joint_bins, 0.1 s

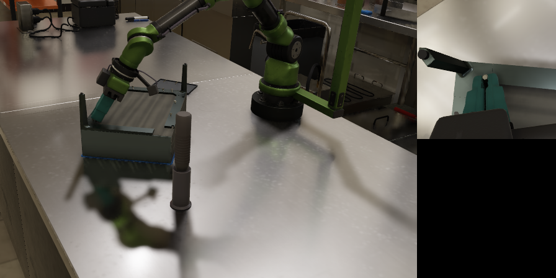R joints -16 43 -17 79 -13 37 21, 607 9 101, 47 -18 -87, -36 -93 0, 6. Camera 977 1098 604, -49 -75 -44, -85 52 5

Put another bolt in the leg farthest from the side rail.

128 128 128 128 128 128 128 57
